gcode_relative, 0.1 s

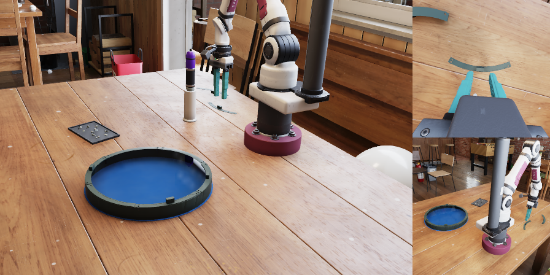R -5 -327 56, 1 4 -100, -22 98 4, 30. Camera 787 1018 585, -44 -80 -41, -88 47 3

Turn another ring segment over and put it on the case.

G91 G1 X0.3 Y-0.1 Z-2.5 A-0.5 B0.0 C-0.1 S30.0
